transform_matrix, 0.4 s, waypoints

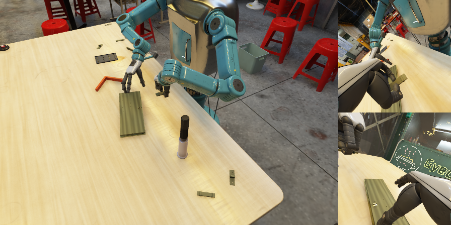R 487 124 118, 11 41 -91, 89 36 27, 96, tips 15 -12 123, 21 106 124, 4 106 125. L 419 289 167, 0 0 -100, 0 100 0, 3, tips 18 -34 106, 19 -58 108, 7 -45 63. Base. Camera 782 984 833, -35 -61 -71, -87 49 1
right matrix: -0.435 0.893 0.111 0.487 0.839 0.358 0.410 0.124 0.327 0.272 -0.905 0.118; gripper: 0.096; thumb: 0.015 -0.012 0.123; index: 0.021 0.106 0.124; middle: 0.004 0.106 0.125
left matrix: -1.000 -0.003 0.002 0.419 -0.003 1.000 -0.001 0.289 -0.002 -0.001 -1.000 0.167; gripper: 0.003; thumb: 0.018 -0.034 0.106; index: 0.019 -0.058 0.108; middle: 0.007 -0.045 0.063
base: 0.000 0.000 0.000

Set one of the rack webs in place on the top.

right matrix: -0.402 0.912 0.088 0.479 0.864 0.345 0.368 -0.044 0.305 0.223 -0.926 0.125
left matrix: -1.000 -0.003 0.002 0.419 -0.003 1.000 0.000 0.289 -0.002 0.000 -1.000 0.167; gripper: 0.000; thumb: 0.018 -0.038 0.103; index: 0.018 -0.055 0.107; middle: 0.007 -0.045 0.062
